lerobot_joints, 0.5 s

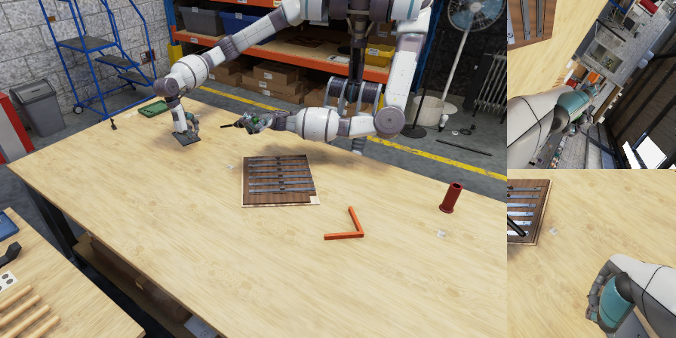R joints 37 58 -21 76 75 -93 -3, 538 -573 69, -68 18 -71, 74 18 -65, 0, tips 24 50 133, 28 65 135, 9 55 84. L joints 55 7 -85 90 -77 -67 -100, 634 -255 296, 43 -38 82, -89 -5 45, 0, tips 83 -118 98, 32 -53 94, 7 -46 85. Torso joints 524. Base. Camera 1591 313 844, -70 -39 -60, -47 88 -3
{"right_j1.pos": 37.5, "right_j2.pos": 58.1, "right_j3.pos": -20.5, "right_j4.pos": 75.9, "right_j5.pos": 74.9, "right_j6.pos": -92.8, "right_j7.pos": -3.0, "right_grip.pos": 0, "right_thumb_x.pos": 24.1, "right_thumb_y.pos": 49.9, "right_thumb_z.pos": 132.9, "right_index_x.pos": 27.9, "right_index_y.pos": 65.2, "right_index_z.pos": 134.6, "right_middle_x.pos": 8.5, "right_middle_y.pos": 54.9, "right_middle_z.pos": 83.9, "left_j1.pos": 55.3, "left_j2.pos": 7.3, "left_j3.pos": -84.7, "left_j4.pos": 89.9, "left_j5.pos": -76.6, "left_j6.pos": -66.7, "left_j7.pos": -100.0, "left_grip.pos": 0, "left_thumb_x.pos": 83.4, "left_thumb_y.pos": -117.6, "left_thumb_z.pos": 98.3, "left_index_x.pos": 31.7, "left_index_y.pos": -53.1, "left_index_z.pos": 93.8, "left_middle_x.pos": 6.8, "left_middle_y.pos": -46.2, "left_middle_z.pos": 85.0, "t1.pos": 523.9, "forward.pos": 0.0, "left.pos": 0.0, "turn_left.pos": 0.0}

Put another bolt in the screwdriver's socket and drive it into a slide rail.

{"right_j1.pos": 34.4, "right_j2.pos": 59.0, "right_j3.pos": -18.2, "right_j4.pos": 79.9, "right_j5.pos": 73.3, "right_j6.pos": -90.8, "right_j7.pos": 13.7, "right_grip.pos": 0, "right_thumb_x.pos": 24.1, "right_thumb_y.pos": 51.2, "right_thumb_z.pos": 132.4, "right_index_x.pos": 28.0, "right_index_y.pos": 64.4, "right_index_z.pos": 134.4, "right_middle_x.pos": 8.5, "right_middle_y.pos": 55.0, "right_middle_z.pos": 83.9, "left_j1.pos": 55.3, "left_j2.pos": 7.3, "left_j3.pos": -84.6, "left_j4.pos": 90.1, "left_j5.pos": -76.3, "left_j6.pos": -66.7, "left_j7.pos": -100.1, "left_grip.pos": 0, "left_thumb_x.pos": 82.6, "left_thumb_y.pos": -117.8, "left_thumb_z.pos": 98.4, "left_index_x.pos": 31.8, "left_index_y.pos": -53.4, "left_index_z.pos": 90.9, "left_middle_x.pos": 7.2, "left_middle_y.pos": -49.4, "left_middle_z.pos": 81.4, "t1.pos": 524.1, "forward.pos": -0.1, "left.pos": 0.0, "turn_left.pos": 0.0}
